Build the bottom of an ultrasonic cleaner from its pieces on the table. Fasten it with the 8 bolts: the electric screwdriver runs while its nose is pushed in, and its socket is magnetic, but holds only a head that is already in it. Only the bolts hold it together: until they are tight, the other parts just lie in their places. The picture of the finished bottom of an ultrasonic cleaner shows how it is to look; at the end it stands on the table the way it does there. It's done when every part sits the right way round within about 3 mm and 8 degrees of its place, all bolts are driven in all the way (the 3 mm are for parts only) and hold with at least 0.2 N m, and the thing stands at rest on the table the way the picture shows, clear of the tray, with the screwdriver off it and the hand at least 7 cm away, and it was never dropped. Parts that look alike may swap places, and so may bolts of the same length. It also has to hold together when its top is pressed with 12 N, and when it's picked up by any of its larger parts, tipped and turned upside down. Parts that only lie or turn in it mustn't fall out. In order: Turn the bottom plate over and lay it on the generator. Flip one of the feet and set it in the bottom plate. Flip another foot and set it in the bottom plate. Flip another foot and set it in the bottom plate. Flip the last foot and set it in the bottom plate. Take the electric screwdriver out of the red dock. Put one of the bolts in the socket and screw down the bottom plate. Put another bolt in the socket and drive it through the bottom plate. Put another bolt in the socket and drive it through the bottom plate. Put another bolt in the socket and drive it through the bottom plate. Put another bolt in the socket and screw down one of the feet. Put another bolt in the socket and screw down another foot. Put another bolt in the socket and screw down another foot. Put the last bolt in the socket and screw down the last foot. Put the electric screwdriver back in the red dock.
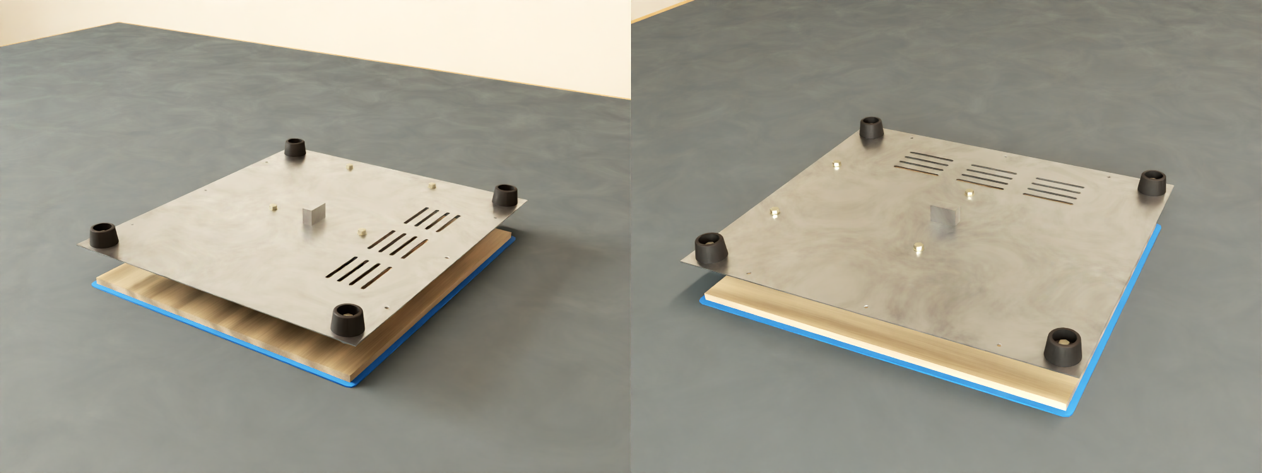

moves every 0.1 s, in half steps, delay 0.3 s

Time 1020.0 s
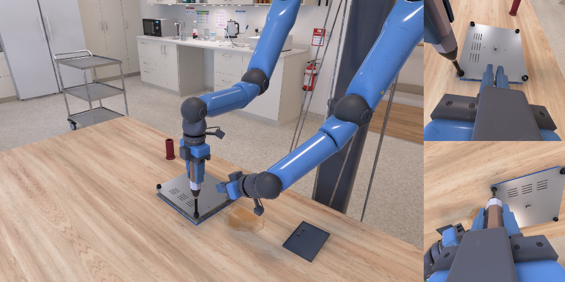C526 R488626443500600500437500578033e539563505 L508640454445550567578500563009e601567442

R501506502
hold
hold
hold
hold
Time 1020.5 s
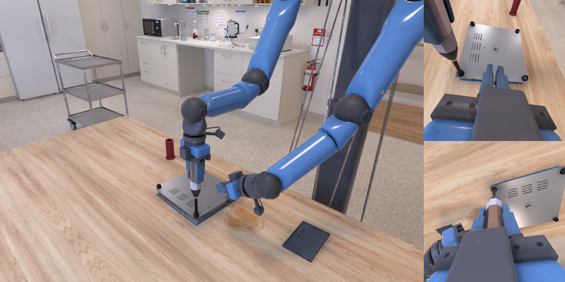C526 R488626443500600499437500578033e539563505 L508640454445550567578500563009e601567442

hold
R501506504
hold
R500506503
hold
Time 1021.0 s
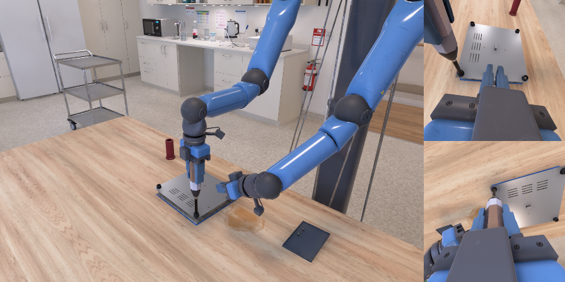C526 R488626443500600500437500578033e539563505 L508640454445550567578500563009e601567442

hold
hold
hold
hold
hold
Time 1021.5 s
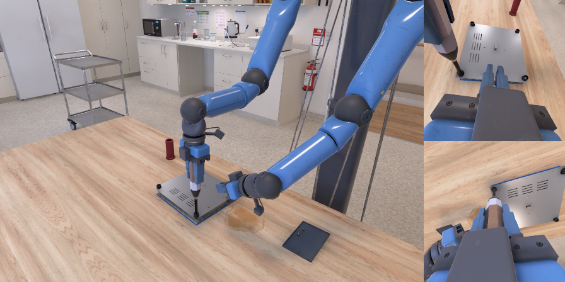C526 R488626443500600499437501578033e539563505 L508640454445550567578500563009e601567442

hold
R501506502
hold
hold
hold
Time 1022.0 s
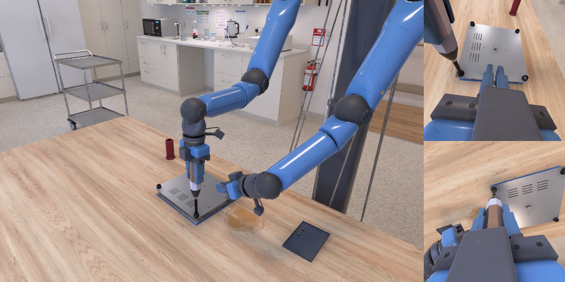C526 R488626443500600499437501578033e539563505 L508640454445550567578500563009e601567442

R501506502
hold
hold
R501508502
hold
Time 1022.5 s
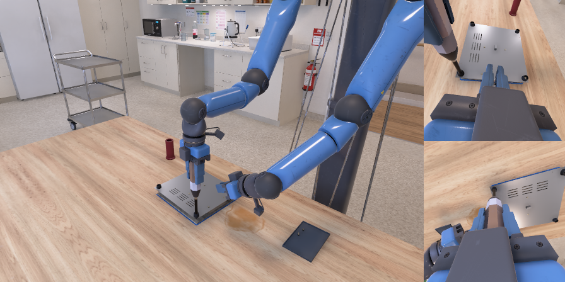C526 R488626443500600499437500577033e539563505 L508640454445550567578500563009e601567442

hold
hold
R500508503
hold
hold
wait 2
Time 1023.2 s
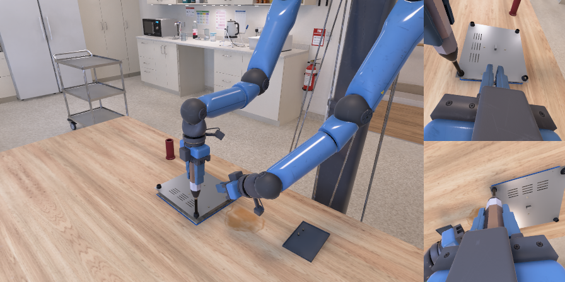C526 R488627443500600500437500578033e539563505 L508640454445550567578500563009e601567442

hold
hold
hold
hold
hold
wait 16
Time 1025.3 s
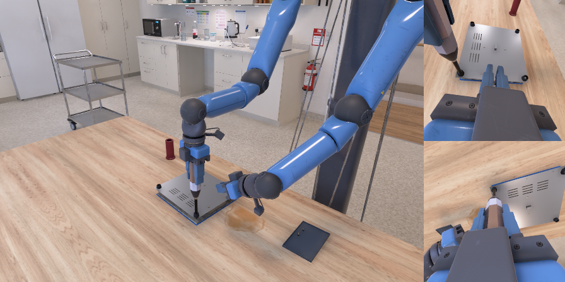C526 R488626443500600499437500578033e539563504 L508640454445550567578500563009e601567442

hold
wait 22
R501506502 L502500499500502500500
R500504503 L510502497494504499500
R500502503 L522506495487506500505
R500498503 L541514490480510498500
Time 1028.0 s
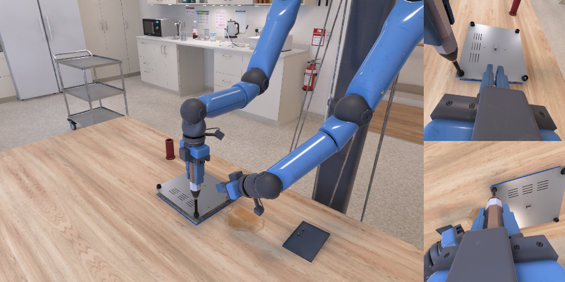C526 R488626443500600499437500578033e539563504 L508640454446550567578500563009e601567442

R501492504 L560518485472514497500
R501488504 L579520479461520496500
R500480503 L592522477455524495497
R500470503 L595522477454528494500
R501468502 L596522478455530493500
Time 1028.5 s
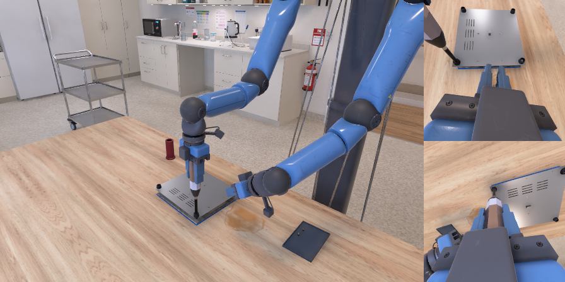C526 R488625443500600499437501578033e540563505 L521644450455566559585512551014e614574447

R500474500 L602522476456534490500
R499480498 L607522472456536487500
R499484498 L602520470458538483500
R502488499 L597520473459538482500
L592522477465534482500
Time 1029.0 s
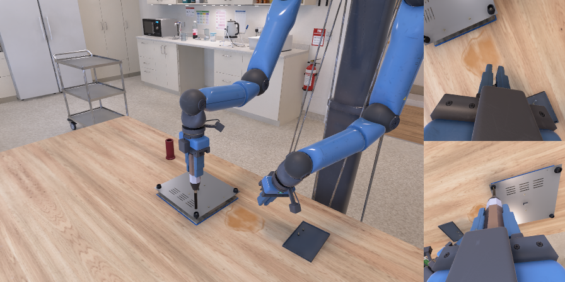C526 R487619444500600500437500578033e539563505 L549650443476590536597520517011e633578456

L586524482470530483500
L570528487476526486500
L551530489483520488500
L531528493489512493500
L516524497
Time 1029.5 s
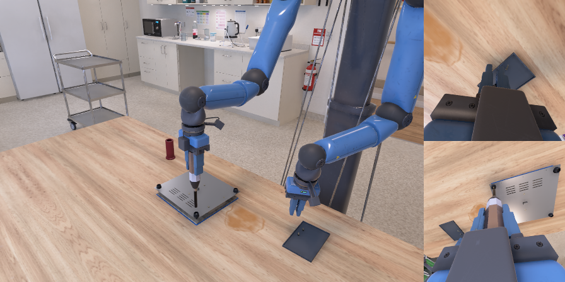C526 R487618444500600500437500578033e539563505 L573657437497599510598504483011e645578462

L506516498499502498500
L503510500
hold
hold
L500500500
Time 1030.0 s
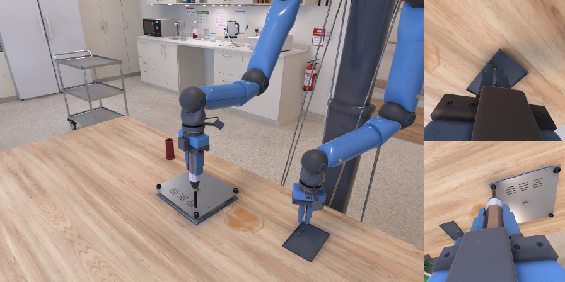C526 R487618443500600500437500578033e539563505 L577662436502600505597500477011e646578462

hold
hold
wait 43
L503502500510502497500
L503506500529504492500
L502506499540508488500
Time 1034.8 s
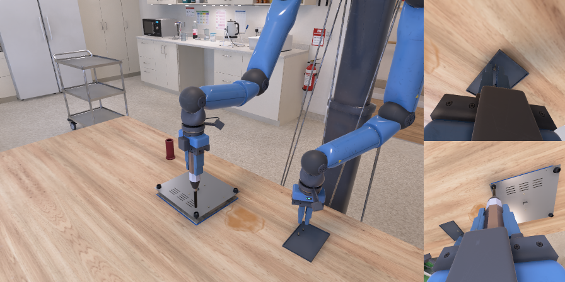C526 R487618444500600500437500578033e539563505 L577663436501600505597500477011e646578462

L502504499542510489500
L502508499534506491500
L503516497521504494500
L504518499510502497500
L503514500
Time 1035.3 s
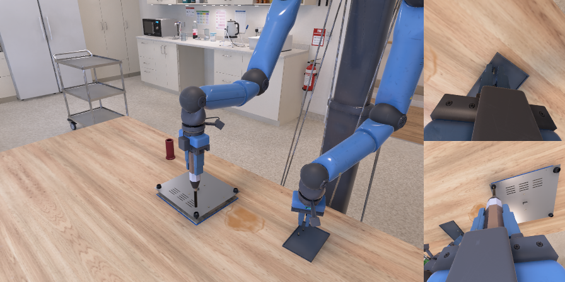C526 R487618444500600500437500578033e539563505 L578664436510595531596500472011e635578457

L500510500500500500500
L498506501
L498504501
L499502498500500500496
hold
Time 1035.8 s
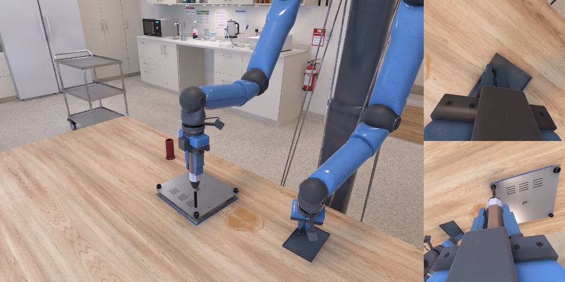C526 R487618444500600500437500578033e539563505 L578668436513590541595500470011e628577451

hold
L500500500498500501504
L500500500500500500490
L501500502500500500497
hold
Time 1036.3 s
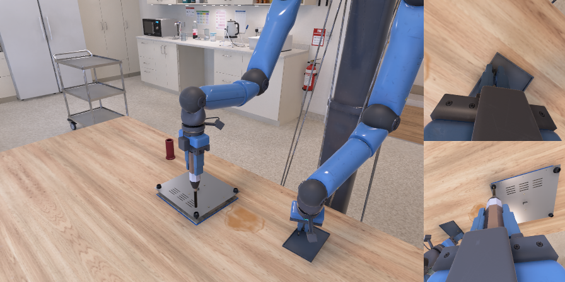C526 R487618444500600500437500578033e539563505 L578669435513590541595500470007e628577451

hold
hold
L503498500
L504496499
L506496498
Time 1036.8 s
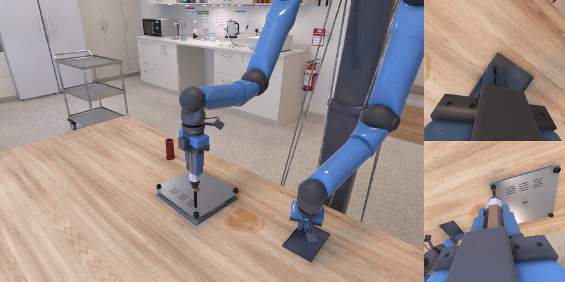C526 R487618444500600500437500578033e539563505 L578669435513591541595500470006e628577451

L508496494
L510498490
L511500491
L508502494
L503502497500500500505
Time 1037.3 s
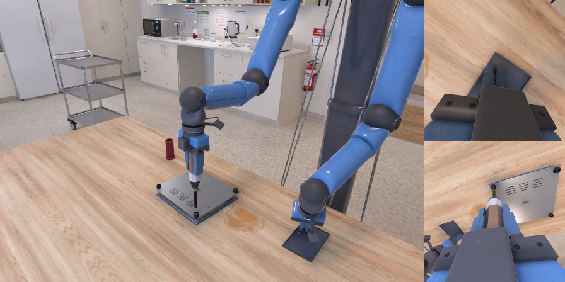C526 R487618444500600500437500578033e539563505 L579668435513591541595500470006e629577452

hold
L500500500
hold
hold
L501500502491500502500
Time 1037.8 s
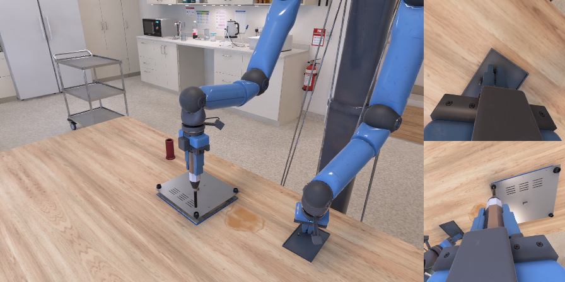C526 R487618443500600500437500578033e539563505 L580668433513590541595500470009e629577451

L503502503478500508500
L505502506469500510500
L504502507469500510500
L502504506469500510500
L501504504468500511500
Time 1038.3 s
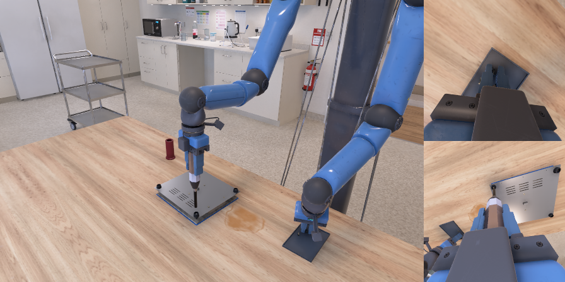C526 R487618443500600500437500578033e539563505 L580669433511594533595500470011e633578455

L500504503476500509500
L501506502
hold
hold
hold
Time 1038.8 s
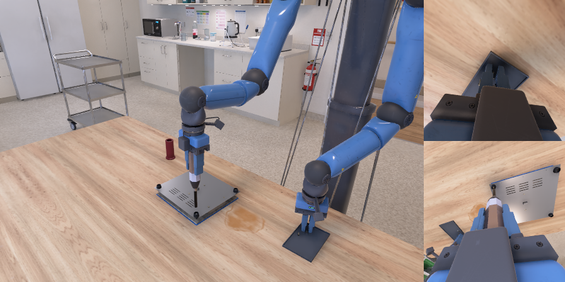C526 R487618444500600500437500578033e539563505 L581670435502600506595500470011e645578462

hold
R500496500
hold
L502504499500500500489
hold
L502502499
hold
L500502500
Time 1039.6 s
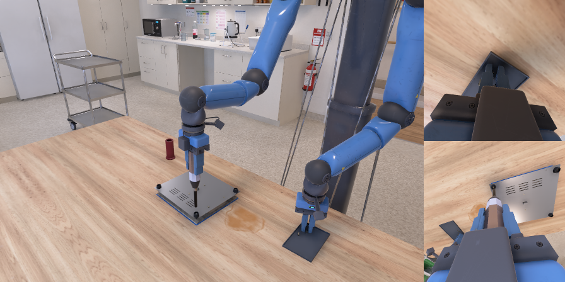C526 R487618444500600500437500578033e539563505 L581670435501600505595500470009e646578462

hold
hold
hold
L500502500
hold
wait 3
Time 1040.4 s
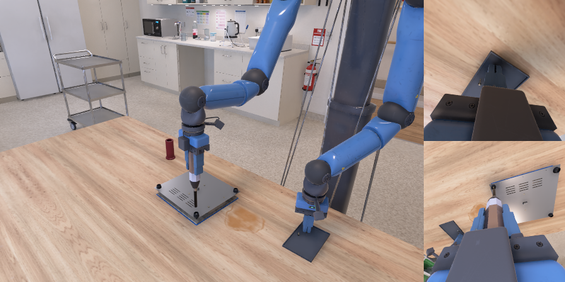C526 R487618444500600500437500578033e539563505 L581670434502600505595500470002e646578462

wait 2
L502498499
L502492499
L503484500
L501478502
L501472502
L501468502
L500468500
L500470500
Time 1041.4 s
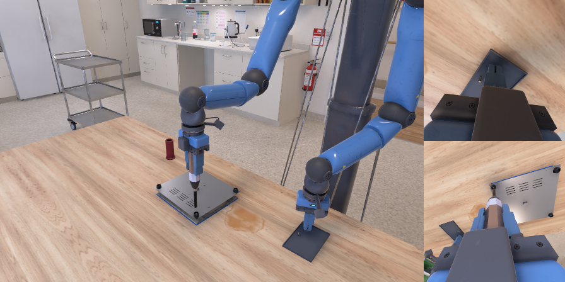C526 R487618444500600500437500578033e539563505 L581667434502600505595500470002e647578463

L500474500
L500480500
L501486502
L501492502
hold
